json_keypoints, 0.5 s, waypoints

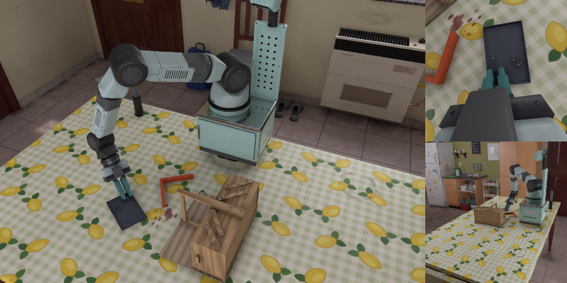R 393 -275 783, 27 51 -82, 88 -47 0, 13. Camera 1009 379 1735, -69 -33 -64, -42 91 -2
{"arm": {"points": [360.6, -335.7, 881.1, 378.5, -266.8, 783.0, 407.7, -282.6, 782.9]}}

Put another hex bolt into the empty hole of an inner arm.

{"arm": {"points": [361.1, -336.8, 879.4, 384.7, -271.1, 781.3, 402.5, -280.7, 781.2]}}
